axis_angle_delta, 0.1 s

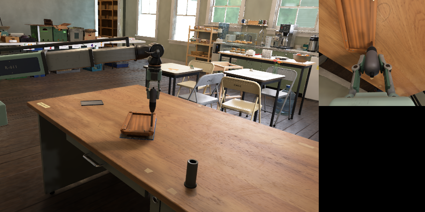R 753 -375 212, 0 -1 -100, 74 -67 0, 34. Base. Camera -147 -1303 578, 68 66 -31, 71 -70 6

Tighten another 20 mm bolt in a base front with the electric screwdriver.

position: 0.0 0.0 -0.6; rotation: 0.60 0.80 -0.02 0.2; gripper: 2.4
